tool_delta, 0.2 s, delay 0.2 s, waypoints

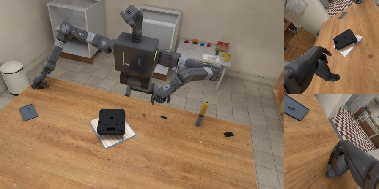R -729 1127 1335, 0 100 0, -94 0 -34, 32, tips 15 14 109, 15 80 110, 6 44 74, -10 40 66, -21 39 60. L 168 838 931, -1 100 -1, 97 2 25, 52, tips 15 -1 124, 15 -92 125, 7 -44 74, -10 -40 66, -21 -39 59. Base. Camera 1126, 5 65 76, 100 -7 0

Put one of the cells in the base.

R500500498500500500492t501506498i501494498m500500500r500500499l501500500 L499500500500500500501t500501500i500500500m500500499r500500500l500500500 B500499500
